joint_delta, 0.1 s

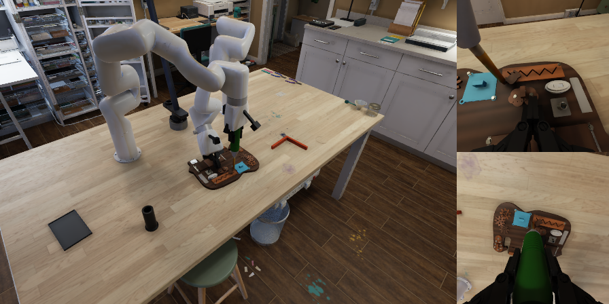R joints 17 11 20 107 -4 63 31, 483 -25 214, 0 0 -100, 14 -99 0, 37. L joints 39 24 18 130 -113 41 144, 415 -67 39, 75 -17 -64, -22 -98 0, 0. Camera 1099 -630 826, -57 53 -63, 66 75 2

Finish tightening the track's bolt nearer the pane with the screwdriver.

R500498500501501501499464 L499517498494487498510500
